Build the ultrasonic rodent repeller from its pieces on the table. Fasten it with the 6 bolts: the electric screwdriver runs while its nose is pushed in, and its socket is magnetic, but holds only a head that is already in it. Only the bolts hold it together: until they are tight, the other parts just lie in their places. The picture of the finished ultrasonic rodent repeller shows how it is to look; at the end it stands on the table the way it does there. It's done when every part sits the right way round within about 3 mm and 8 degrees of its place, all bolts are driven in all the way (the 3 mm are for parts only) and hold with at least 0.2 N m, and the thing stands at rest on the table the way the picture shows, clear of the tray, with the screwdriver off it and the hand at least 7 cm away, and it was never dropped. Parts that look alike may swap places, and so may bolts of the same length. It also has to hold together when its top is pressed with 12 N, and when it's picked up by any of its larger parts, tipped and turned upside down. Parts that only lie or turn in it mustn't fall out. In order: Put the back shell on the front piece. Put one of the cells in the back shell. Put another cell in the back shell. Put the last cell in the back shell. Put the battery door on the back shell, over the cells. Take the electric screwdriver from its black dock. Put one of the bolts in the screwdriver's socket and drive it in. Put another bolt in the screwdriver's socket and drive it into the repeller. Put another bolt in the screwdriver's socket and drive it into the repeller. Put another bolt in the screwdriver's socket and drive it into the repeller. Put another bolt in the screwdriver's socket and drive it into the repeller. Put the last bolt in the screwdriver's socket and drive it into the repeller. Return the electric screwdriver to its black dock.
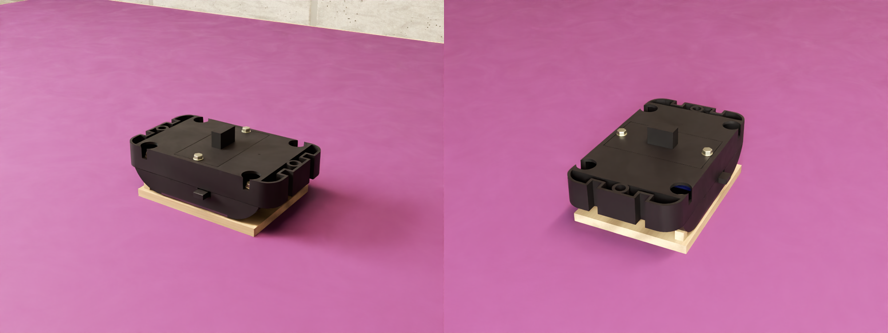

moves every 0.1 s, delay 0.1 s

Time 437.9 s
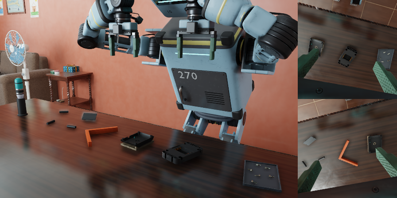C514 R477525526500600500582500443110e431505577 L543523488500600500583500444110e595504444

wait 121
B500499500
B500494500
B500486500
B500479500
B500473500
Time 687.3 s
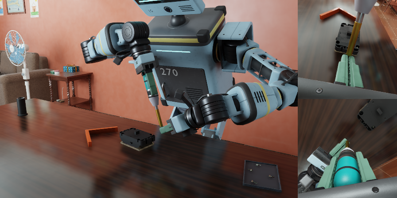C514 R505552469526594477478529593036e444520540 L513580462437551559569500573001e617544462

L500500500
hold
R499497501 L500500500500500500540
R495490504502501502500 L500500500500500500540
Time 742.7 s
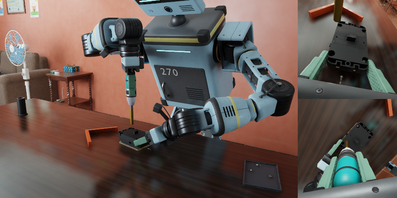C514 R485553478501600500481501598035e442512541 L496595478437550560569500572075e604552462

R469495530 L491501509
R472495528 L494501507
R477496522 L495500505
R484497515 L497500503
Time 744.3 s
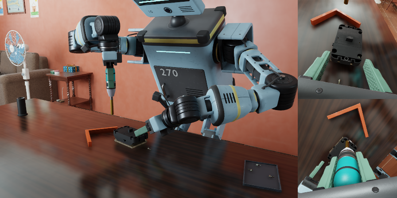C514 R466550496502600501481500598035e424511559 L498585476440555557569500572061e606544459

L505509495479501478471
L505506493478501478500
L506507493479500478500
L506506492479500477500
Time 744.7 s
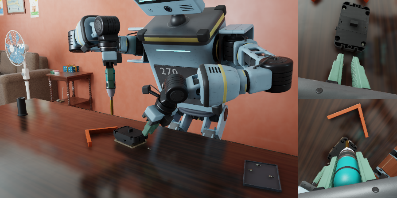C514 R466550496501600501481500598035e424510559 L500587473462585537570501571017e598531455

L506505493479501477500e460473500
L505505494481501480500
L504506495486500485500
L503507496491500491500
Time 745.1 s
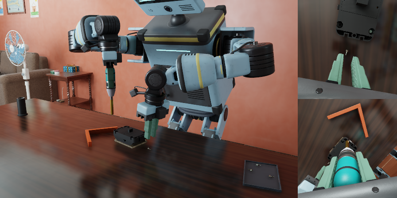C514 R466550496501600501481500598035e424510559 L502590470492599508571500571017e582520455

L502508498
L501508500
hold
L499501500500500500500
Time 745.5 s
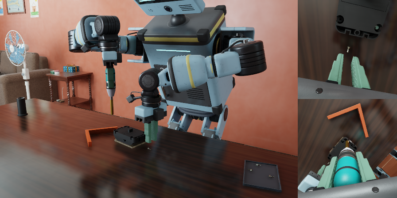C514 R466550496501600501481500598035e424510559 L503593469500600500570500571017e577520456

R500499500
hold
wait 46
L500500500500500500492
L501501500
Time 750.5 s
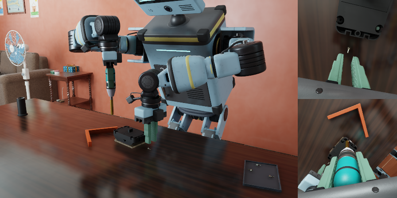C514 R466550496501600501481500598035e424510559 L503593469500600500570500571017e577520456

L501504500500501500500
L501506500500502500500
L501506500500502500500
L501506501500502500500
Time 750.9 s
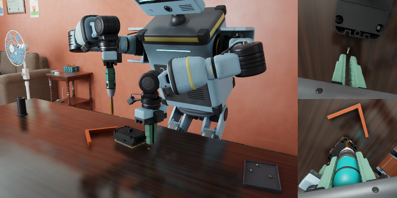C514 R466550496501600501481500598035e424510559 L503595469500600500571500570008e577521456

L501506501500502500500
L501505500
L500505500500501500500
L500506500
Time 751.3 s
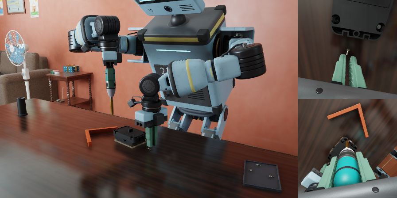C514 R466550496501600501481500598035e424510559 L504597469500600500573500568008e577522456

L499506500
L499506500
L500505501
L501505501
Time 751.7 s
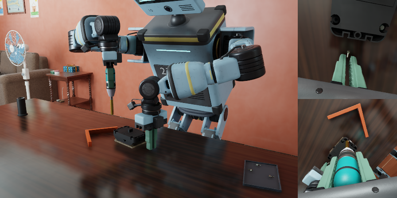C514 R466550496501600501481500598035e424510559 L503600469500600500574500568008e577524456

L500503500
L500502500
L500502500
L500502500
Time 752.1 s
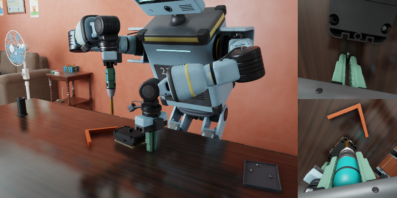C514 R466550496501600501481500598035e424510559 L504601469500600500574500568008e577524457

L500502499
L500500500
hold
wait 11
L500500500500500500492
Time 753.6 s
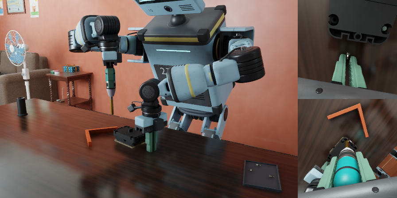C514 R466550496501600501481500598035e424510559 L504602469500600500574500568008e577525457

hold
hold
R506498497499500499500 L500500500
R514497493497500497500
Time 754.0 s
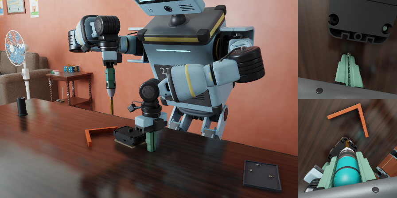C514 R466550496502600500481500598035e424510559 L504602469500600500574500568001e577525457

R524495487495500494500 L499496500503500503500
R532493482493500492500 L498489502507500507500
R537492478492500491500 L497481503512499513500
R538492478491500491500 L496475504517498518500
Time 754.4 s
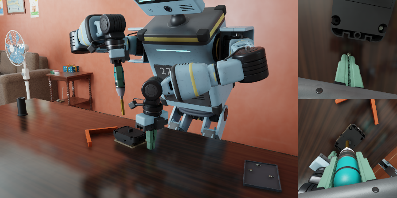C514 R477548489511599492481510598035e427511555 L503598470493599507574500568002e580525456

R538491478490500491500 L498473502520498520500
R538492479490500490500 L501474500520499521500
R531497482493500492500 L505478497520499521500
R521504487496500496500 L509481494521498520500
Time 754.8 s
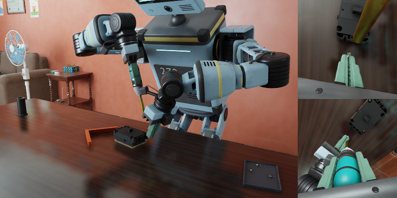C514 R494545480524595479484525595035e432513549 L503587470464587534572502570002e596528455

R511507492 L512485491521498520500
R505508496 L513487490521499520500
R502505499 L510491493517499517500
L503496500512499512500
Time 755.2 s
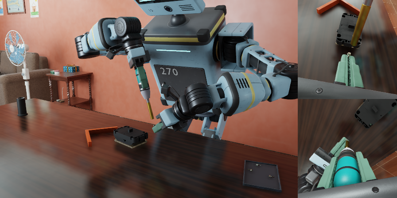C514 R498548477526594477484528595035e435516546 L508581466442560555569501572002e611538458

L497499505507500506500
L495501506
L496501505
L498501503
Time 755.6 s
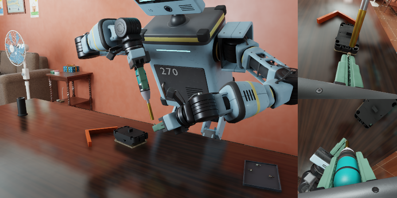C514 R498549477526594477484528595035e436516546 L507580468438550560569500572002e613542460

hold
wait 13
R500500500
R500502499500500499500
R501504499
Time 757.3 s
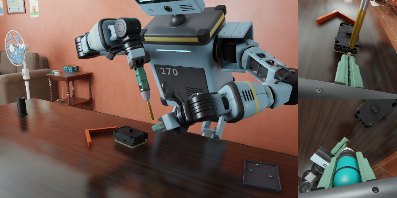C514 R498549477525594477484528595035e436516546 L506581468438550560569500572002e613542460

R501504499
R501503499
R501503499
R501503500
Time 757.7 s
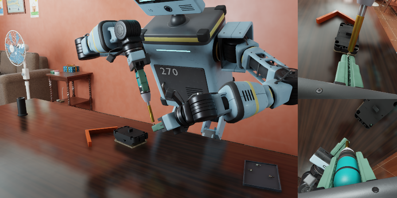C514 R498551476526594477484528595035e436517546 L506581468438550560569500572002e613542460

R501502500
R501501499
R501502499
R500499500
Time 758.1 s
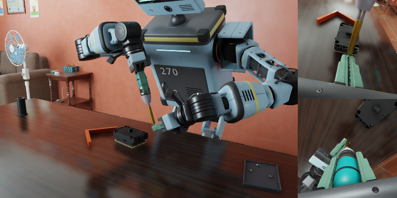C514 R499552476526594477484528595035e436518546 L507581468438550560569500572002e613542460

L500499500
hold
hold
hold
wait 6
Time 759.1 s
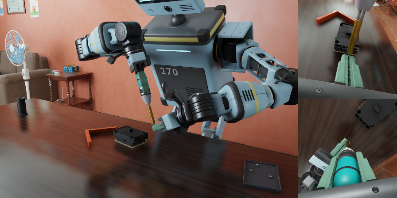C514 R499552476526594477484528595035e436518546 L507581468438550560569500572002e613542460

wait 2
R500500500
R500501499
R500501499
R500501499
hold
R501500500
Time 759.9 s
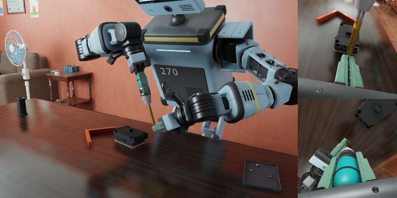C514 R499552475527594477484528595035e436518546 L507581468438551560569500572002e613542460

R501500501
hold
hold
R500501501
hold
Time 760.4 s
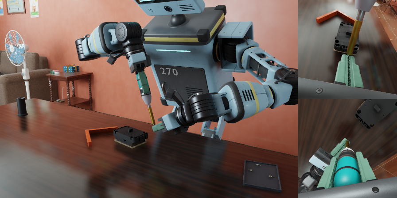C514 R499552476526594477484528595035e436518546 L507581468438551560569500572002e613542460

R499501501
hold
R499501500
R500500500
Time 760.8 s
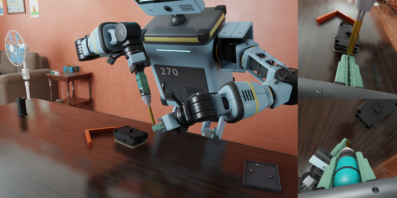C514 R499552476527593476484528595035e436518546 L507581468438551560569500572002e613542460

R501500500500497502500
R501500500496484505500
R501501500492470508500
R501501500490462509500
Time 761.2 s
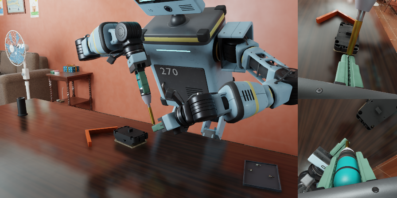C514 R499552476526594477474530592035e436518546 L507581468438551560569500572001e613542460

R500500500490459510500
R500500500489458511500
R501501500489459511500
R501501500490462510500
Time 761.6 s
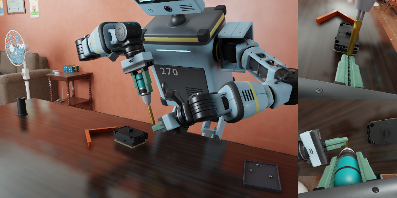C514 R499552475526594478430534562035e436518545 L507581468438551560569500572002e613542460

R501501500492468508500
hold
R500501500500499500500
hold
